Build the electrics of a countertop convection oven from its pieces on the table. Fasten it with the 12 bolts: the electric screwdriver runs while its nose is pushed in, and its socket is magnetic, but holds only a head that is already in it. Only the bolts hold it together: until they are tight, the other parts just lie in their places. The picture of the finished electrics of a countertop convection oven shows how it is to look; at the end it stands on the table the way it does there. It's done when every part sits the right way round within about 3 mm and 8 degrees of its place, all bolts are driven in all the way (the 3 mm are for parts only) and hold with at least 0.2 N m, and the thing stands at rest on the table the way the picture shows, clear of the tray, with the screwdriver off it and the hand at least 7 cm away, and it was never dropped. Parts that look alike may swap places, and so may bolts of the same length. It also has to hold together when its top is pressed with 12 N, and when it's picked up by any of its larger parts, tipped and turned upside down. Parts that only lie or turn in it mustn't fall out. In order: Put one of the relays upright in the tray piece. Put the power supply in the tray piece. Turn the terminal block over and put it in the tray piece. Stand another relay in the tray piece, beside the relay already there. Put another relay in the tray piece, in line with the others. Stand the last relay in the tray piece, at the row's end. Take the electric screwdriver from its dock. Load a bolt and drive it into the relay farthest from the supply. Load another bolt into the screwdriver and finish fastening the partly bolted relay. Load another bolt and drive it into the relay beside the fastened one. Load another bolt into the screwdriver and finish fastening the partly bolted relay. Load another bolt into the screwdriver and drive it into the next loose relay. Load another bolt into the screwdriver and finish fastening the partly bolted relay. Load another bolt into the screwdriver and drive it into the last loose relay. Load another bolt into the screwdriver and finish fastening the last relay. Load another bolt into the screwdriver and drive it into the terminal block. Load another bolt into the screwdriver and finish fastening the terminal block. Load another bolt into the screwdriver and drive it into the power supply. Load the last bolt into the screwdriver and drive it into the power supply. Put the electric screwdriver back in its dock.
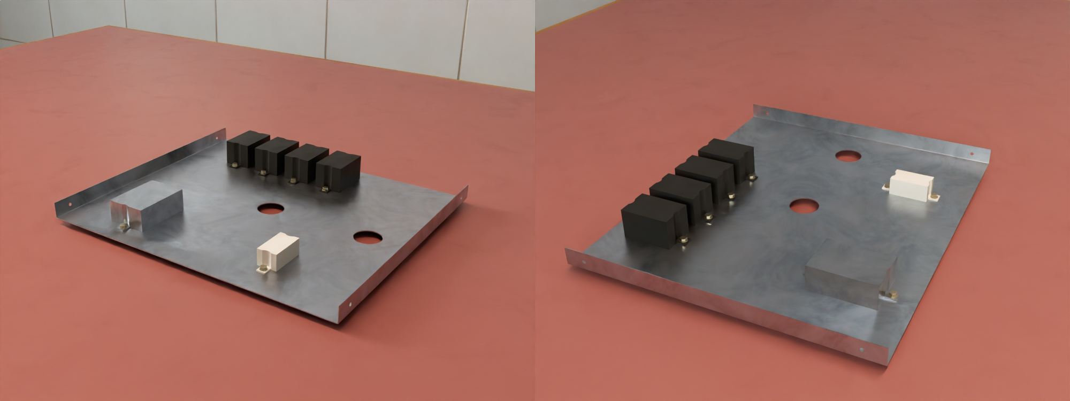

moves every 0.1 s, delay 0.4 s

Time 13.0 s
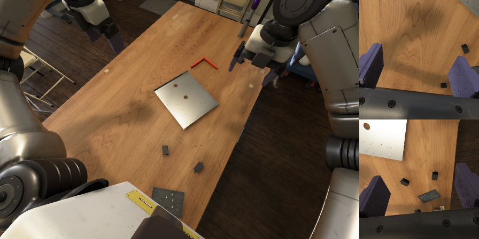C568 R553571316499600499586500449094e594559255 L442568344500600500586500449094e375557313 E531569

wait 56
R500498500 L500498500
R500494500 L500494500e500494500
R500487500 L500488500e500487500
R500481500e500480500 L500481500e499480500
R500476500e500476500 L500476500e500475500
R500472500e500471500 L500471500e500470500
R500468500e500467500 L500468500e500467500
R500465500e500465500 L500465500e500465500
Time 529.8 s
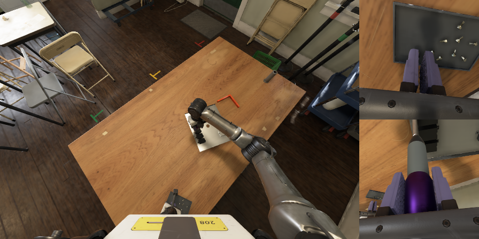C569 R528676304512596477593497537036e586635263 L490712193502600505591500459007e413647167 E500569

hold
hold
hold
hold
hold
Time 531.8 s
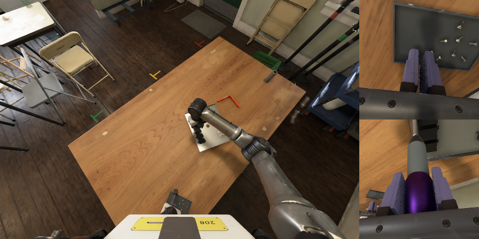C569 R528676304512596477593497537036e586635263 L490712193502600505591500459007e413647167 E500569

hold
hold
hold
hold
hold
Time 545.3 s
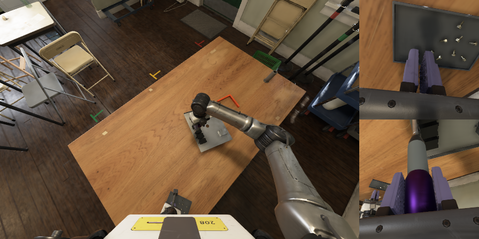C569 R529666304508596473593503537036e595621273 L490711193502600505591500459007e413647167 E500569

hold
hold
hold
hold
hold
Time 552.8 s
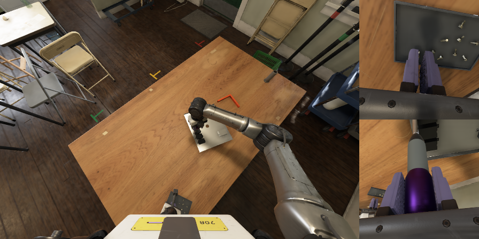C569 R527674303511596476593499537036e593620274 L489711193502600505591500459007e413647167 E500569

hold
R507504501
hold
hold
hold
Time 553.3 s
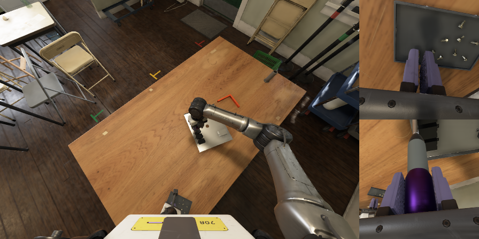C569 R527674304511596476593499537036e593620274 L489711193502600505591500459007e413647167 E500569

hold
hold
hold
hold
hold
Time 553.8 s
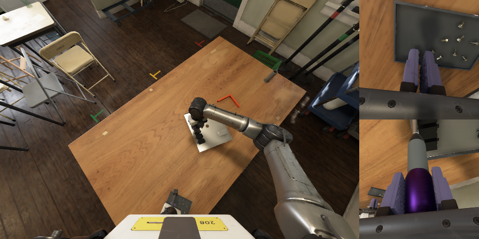C569 R527674304511596476593499537036e593620274 L489711193502600505591500459007e413647167 E500569

hold
hold
hold
hold
hold
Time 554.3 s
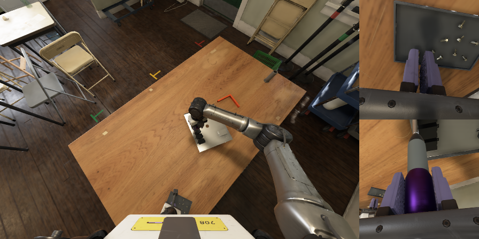C569 R527674304511596476593499537036e593620274 L489711193502600505591500459007e413647167 E500569

hold
hold
hold
hold
hold
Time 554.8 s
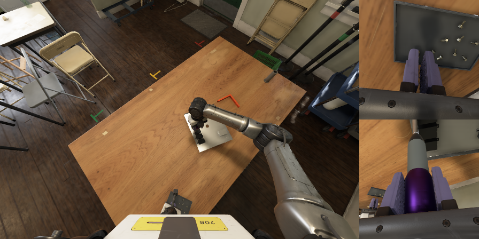C569 R527674304511596476593499537036e593620274 L489711193502600505591500459007e413647167 E500569

hold
hold
hold
hold
hold
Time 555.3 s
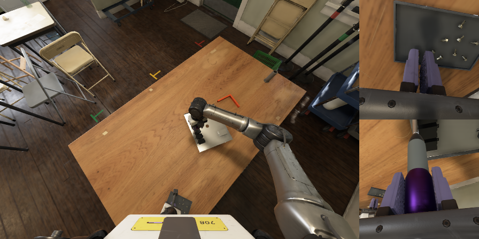C569 R527674304511596476593499537036e593620274 L489711193502600505591500459007e413647167 E500569

hold
hold
hold
hold
hold
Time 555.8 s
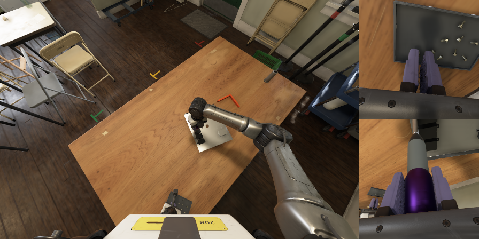C569 R527674304511596476593499537036e593620274 L489711193502600505591500459007e413647167 E500569

R506503501
hold
R505503501498500500500
R505502500
R504501501
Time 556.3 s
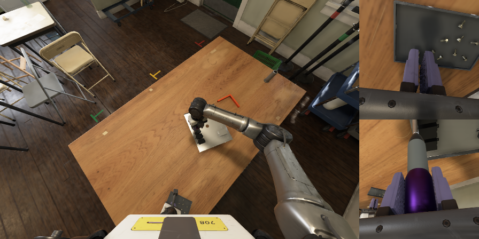C569 R527674304511596476593499537036e593620274 L489711193502600505591500459007e413647167 E500569

R504501501498500500500
R503501501499500500500
R503501501
R503500501
R502500501
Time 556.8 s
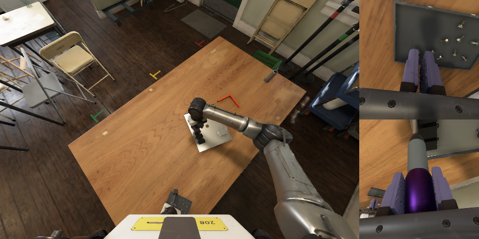C569 R527674303512596476593498537036e593620274 L490711193502600505591500459007e413647167 E500569

R502500501499500500500
R501500501500500500500
hold
R502499501
R502499500
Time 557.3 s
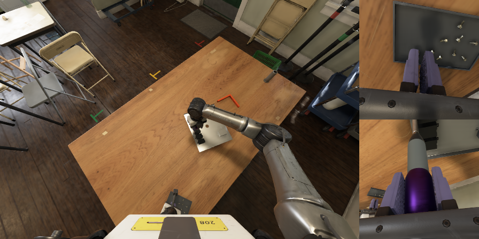C569 R527673303512596477593497537036e592620275 L490711193502600505591500459007e413647167 E500569

hold
hold
hold
hold
hold
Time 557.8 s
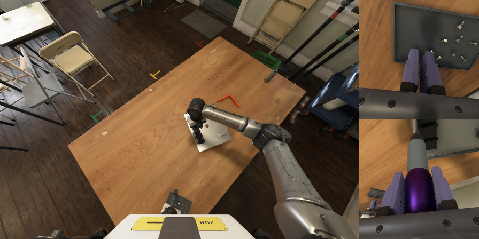C569 R526673303513597478593497537036e592620275 L490711193502600505591500459007e413647166 E500569

hold
hold
hold
hold
hold
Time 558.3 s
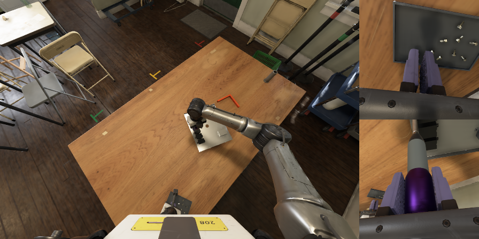C569 R526673303513597478593496537036e592620275 L490711193502600505591500459007e413647166 E500569

hold
hold
hold
hold
hold
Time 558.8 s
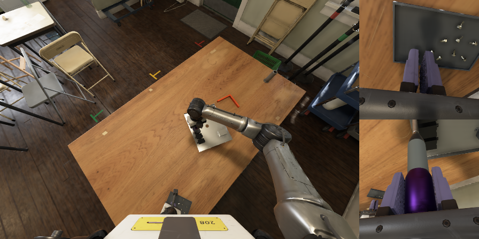C569 R526673303513597478593496537036e592620275 L490711193502600505591500459007e413647166 E500569

hold
hold
hold
hold
hold
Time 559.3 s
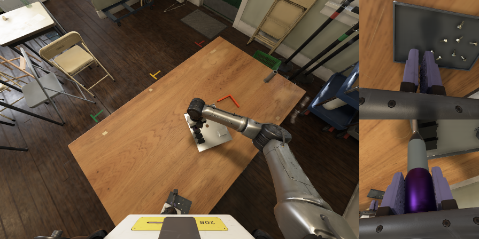C569 R526673303513597478593496537036e592620275 L490711193502600505591500459007e413647166 E500569

hold
hold
hold
hold
hold
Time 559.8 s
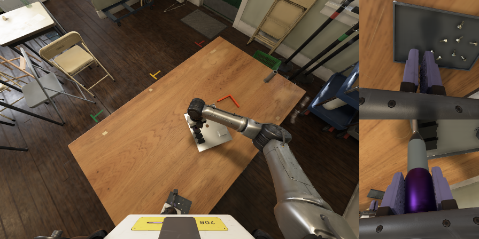C569 R526673303513597478593496537036e592620275 L490711193502600505591500459007e413647166 E500569

hold
hold
hold
hold
R501500500
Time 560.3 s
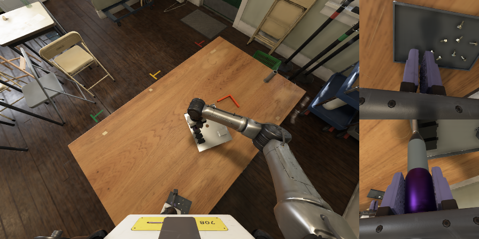C569 R527673303513597478593496537036e592620275 L490711193502600505591500459007e413647166 E500569

hold
hold
hold
hold
hold
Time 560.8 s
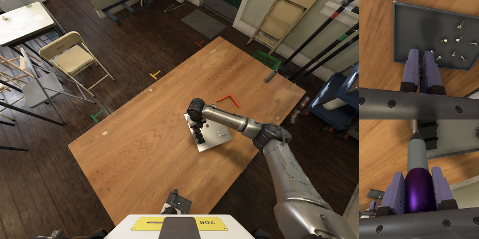C569 R526673303513597478593496537036e592620275 L490711193502600505591500459007e413647166 E500569

hold
hold
hold
hold
hold
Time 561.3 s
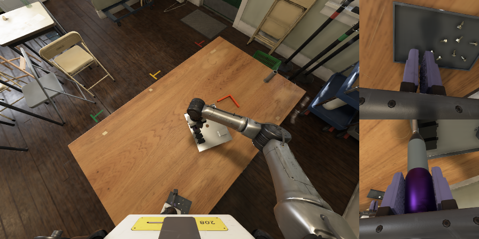C569 R526673303513597478593496537036e592620275 L490711193502600505591500459007e413647166 E500569

hold
hold
hold
hold
hold
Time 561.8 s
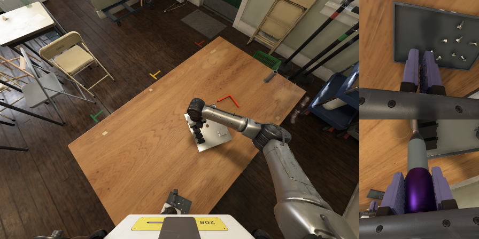C569 R526673303513597478593496537036e592620275 L490711193502600505591500459007e413647166 E500569

hold
hold
R501501500
R501500499
hold
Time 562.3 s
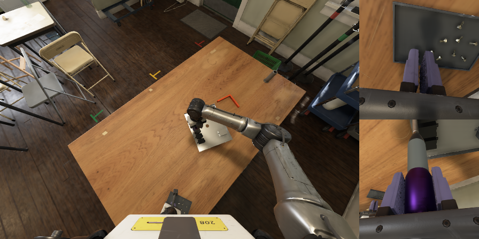C569 R526673303513597478593495537036e592620275 L490711193502600505591500459007e413647166 E500569

hold
hold
hold
hold
hold
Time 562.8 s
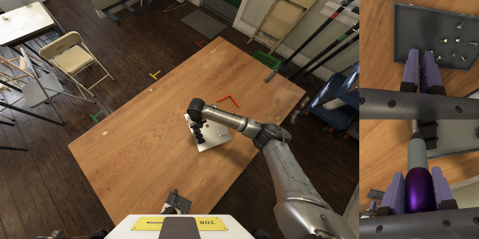C569 R526673303513597478593495537036e592620275 L490711193502600505591500459007e413647166 E500569

hold
hold
hold
hold
hold
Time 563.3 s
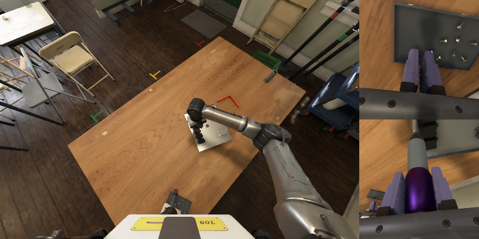C569 R527673303513597478593496537036e592620275 L490711194502600505591500459007e413647166 E500569

hold
hold
hold
hold
hold
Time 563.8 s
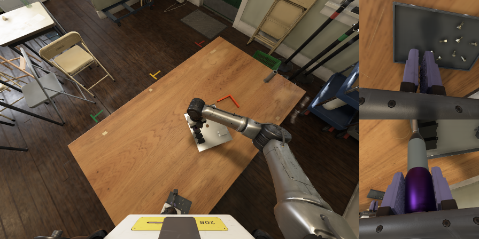C569 R526673303513597479593495537036e592620275 L490711193502600505591500459007e413647166 E500569

L501497499
L501493500
L502486503
L504482508501500499540
L506483516502500499540
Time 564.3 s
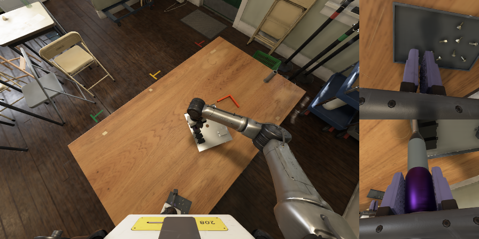C569 R527673303513597478593496537036e592620275 L490711193502600505591500459007e413647166 E500569

L507488524502500499540e505507512
L510494533503500499540
L512499540504500499540
R501501499 L514501543504500498540
L514502543504500498540
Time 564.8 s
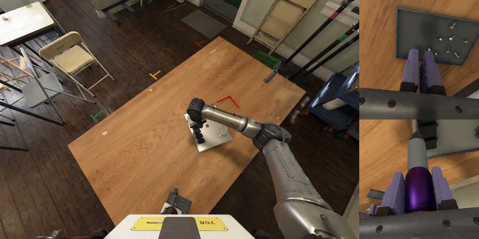C569 R526673303513597479593495537036e592620275 L491704198503600507591500459007e414648168 E500569

L514502543504500498540e514512528
L515502543504501498540
L514501543504501498540
L515501543503500498532
L514501543503500498500
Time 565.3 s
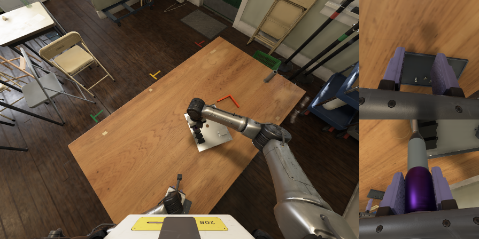C569 R526673303513597478593495537036e592620275 L497704219506599513591500459048e421655180 E500569

L513500544504500498500
L511500543504500498500
L511499543504500498500
L512499543504500498500e512502531
L512500543504500498500
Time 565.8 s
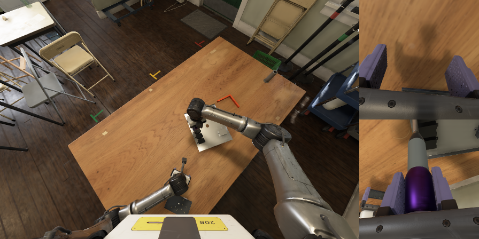C569 R526673303514597478593495537036e592620275 L504705241509598519591500458093e430659194 E500569

L513501543504501498500
L513502542504501498500
L513503542504500498500
L512503541503500499500
L513503536502500499500
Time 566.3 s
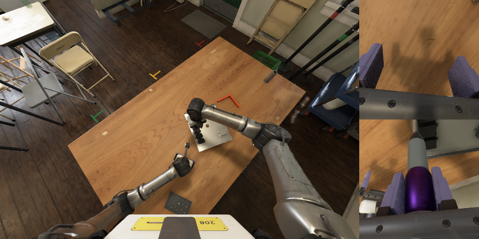C569 R526673303514597479593495537036e592620275 L510705264512596526591500458094e437660209 E500569

L513503530
L512503525
L510503521
L507503515
L505502508
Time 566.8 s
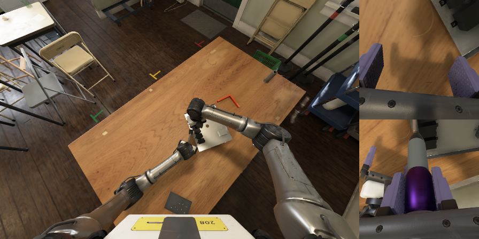C569 R526673303514597478593495537036e592620275 L516707285514594531591500458094e445659223 E500569

L502501503
hold
hold
hold
hold
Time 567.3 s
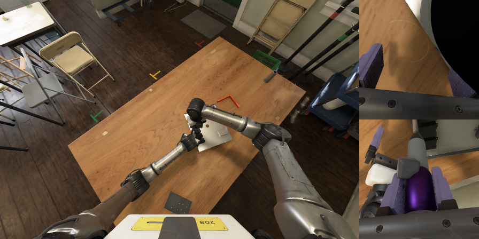C569 R526673303514597479593495537036e592620275 L520708293514594531591500458094e450657228 E500569

hold
hold
hold
hold
hold
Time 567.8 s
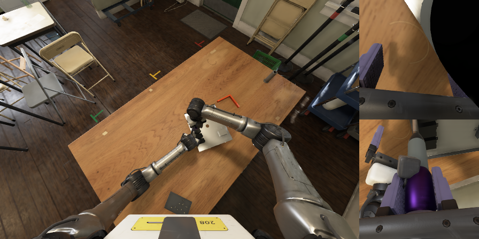C569 R526673303514597479593495537036e592620275 L520708293514594531591500458094e450657228 E500569

L501500500
hold
hold
hold
hold
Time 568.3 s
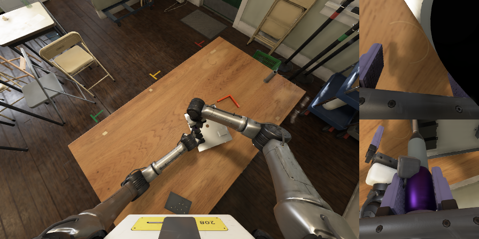C569 R526673303513597479593495537036e592620275 L520708293514594531591500458094e450657228 E500569

hold
hold
hold
hold
hold
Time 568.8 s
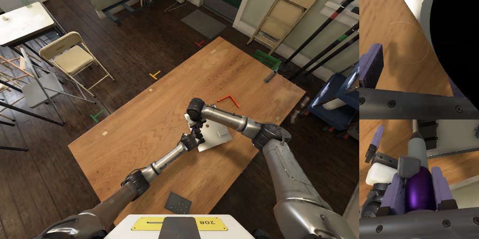C569 R526673303514597479593495537036e592620275 L520708293514594531591500458094e450657228 E500569

hold
hold
hold
hold
hold
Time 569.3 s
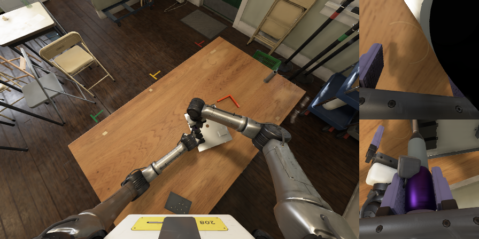C569 R526673303514597479593495537036e592620275 L520708293514594531591500458094e450657228 E500569

hold
hold
hold
hold
hold
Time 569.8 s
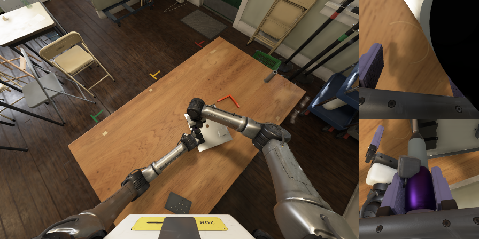C569 R526673303514597479593495537036e592620275 L520708293514594531591500458094e450657228 E500569

hold
hold
hold
hold
hold
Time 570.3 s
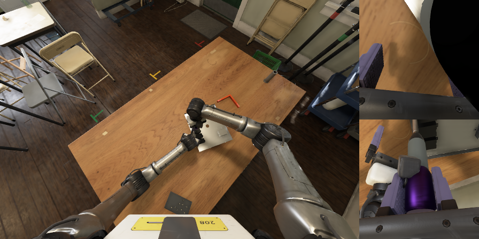C569 R526673303514597479593495537036e592620275 L520708293514594531591500458094e450657228 E500569

hold
hold
hold
hold
hold
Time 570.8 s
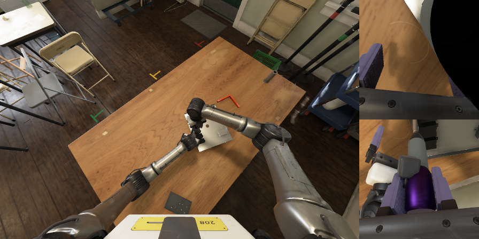C569 R526673303514597479593495537036e592620275 L520708293514594531591500458094e450657228 E500569

hold
hold
hold
hold
hold
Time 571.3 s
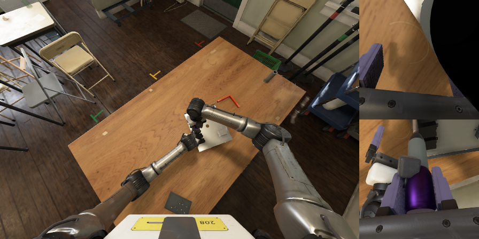C569 R526673303514597479593495537036e592620275 L520708293514594531591500458094e450657228 E500569

hold
hold
hold
R502503498
R502502498
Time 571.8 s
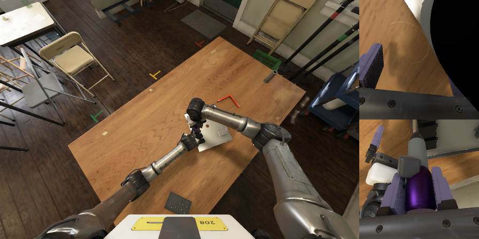C569 R526673304514597479593495537036e592620275 L520708293514594531591500458094e450657228 E500569

hold
hold
hold
hold
hold
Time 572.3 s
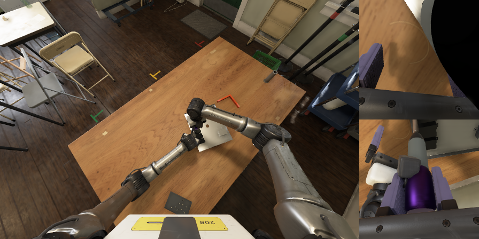C569 R526673303514597479593495537036e592620275 L520708293514594531591500458094e450657228 E500569

hold
hold
hold
hold
R501503499498500501500
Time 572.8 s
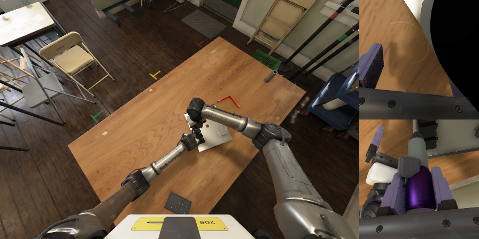C569 R526673304514597479593495537036e592620275 L520708293514594531591500458094e450657228 E500569

hold
R501502499
R501502499499500501500
R500502499499501500500
hold
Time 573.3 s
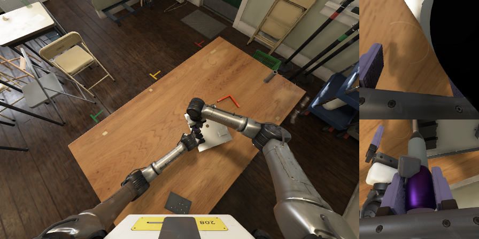C569 R526673304514597479593494537036e591620275 L520708293514594531591500458094e450657228 E500569

R500502499500500500500
R500502499500500499500
R499502499
hold
R500502499500500500500
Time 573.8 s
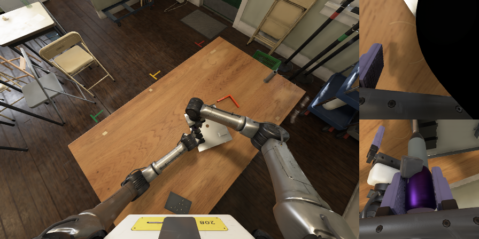C569 R525673304516596478592493537036e590620275 L520708293514594531591500458094e450657228 E500569

R500502499501500499500
hold
hold
hold
hold
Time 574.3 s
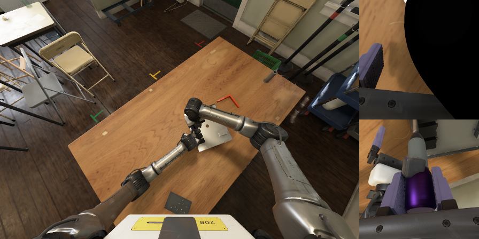C569 R525673304517596479592492538036e589620276 L520708293514594531591500458094e450657228 E500569

hold
hold
hold
hold
R502504500
